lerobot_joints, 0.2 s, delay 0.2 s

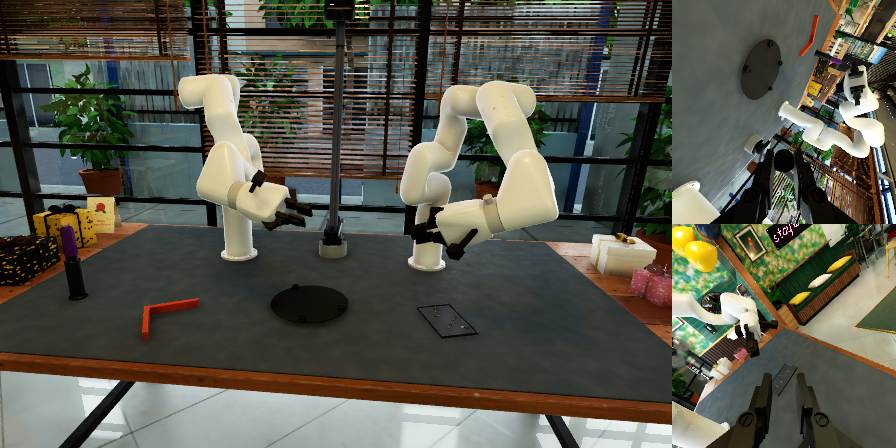R joints 68 -10 -49 142 109 52 -106, 484 -33 278, 32 93 -16, 74 -36 -57, 25. L joints -39 17 24 113 43 99 -24, 453 261 237, -34 -85 -39, 25 -48 84, 20. Camera 1378 136 528, -95 -9 -29, -10 100 2
{"right_j1.pos": 67.6, "right_j2.pos": -9.8, "right_j3.pos": -48.5, "right_j4.pos": 141.8, "right_j5.pos": 108.9, "right_j6.pos": 51.6, "right_j7.pos": -105.6, "right_grip.pos": 28, "left_j1.pos": -39.2, "left_j2.pos": 16.6, "left_j3.pos": 23.7, "left_j4.pos": 112.7, "left_j5.pos": 42.7, "left_j6.pos": 99.4, "left_j7.pos": -23.7, "left_grip.pos": 22}

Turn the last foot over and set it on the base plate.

{"right_j1.pos": 68.7, "right_j2.pos": -6.2, "right_j3.pos": -49.9, "right_j4.pos": 141.6, "right_j5.pos": 118.6, "right_j6.pos": 61.6, "right_j7.pos": -101.7, "right_grip.pos": 28, "left_j1.pos": -33.3, "left_j2.pos": 21.7, "left_j3.pos": 27.2, "left_j4.pos": 109.8, "left_j5.pos": 55.3, "left_j6.pos": 98.2, "left_j7.pos": -8.3, "left_grip.pos": 0}
